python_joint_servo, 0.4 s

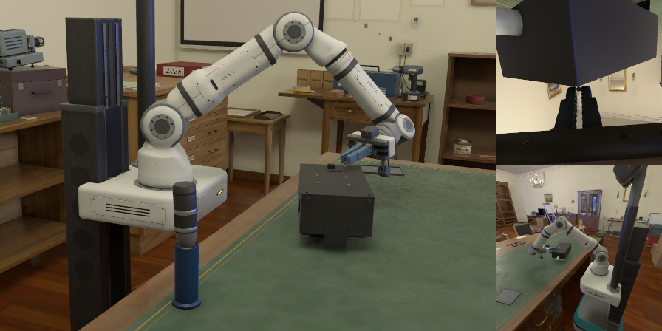R joints -18 48 89 -50 109 -32, 542 -9 147, -41 -89 -18, 91 -41 0, 6. Torso joints 380. Base. Camera 771 -1409 461, -31 92 -24, 94 33 3
arm.servo_j([-0.321, 0.834, 1.551, -0.870, 1.902, -0.559])
arm.gripper.move(0.006)
torso.move(0.380)
base.move(0.000, 0.000, 0.000)

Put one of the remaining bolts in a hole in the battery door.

arm.servo_j([-0.319, 0.837, 1.557, -0.869, 1.894, -0.553])
arm.gripper.move(0.000)
